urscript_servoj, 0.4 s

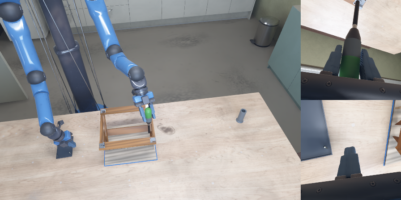R joints 6 21 55 21 -78 0, 544 -189 847, 2 35 -94, 19 92 34, 0. L joints 0 38 72 3 -72 -5, 785 205 1140, 63 -5 -78, 9 100 1, 38. Torso joints 832. Base. Camera 1428 -93 2051, -60 29 -74, 46 89 -3
servoj([0.1128, 0.3609, 0.9648, 0.3656, -1.3568, -0.0012]) # right
rq_move(255) # right
servoj([0.0003, 0.6708, 1.2646, 0.0525, -1.2524, -0.0879]) # left
rq_move(152) # left
set_torso([0.832])
set_base([0.000, 0.000, 0.0000])

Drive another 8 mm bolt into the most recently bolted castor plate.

servoj([0.0905, 0.2468, 1.0711, 0.1928, -1.1513, -0.4193]) # right
servoj([0.0420, 0.6933, 1.1346, 0.0855, -1.1279, -0.1402]) # left
rq_move(178) # left
